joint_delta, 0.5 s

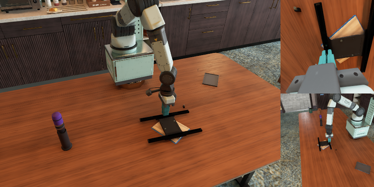R joints 2 53 17 115 -47 19 -31, 412 57 808, 0 0 -100, 100 -9 0, 7. Camera 1099 -329 1505, -76 28 -59, 35 94 -1

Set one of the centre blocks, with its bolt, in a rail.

R492512489495495489506493
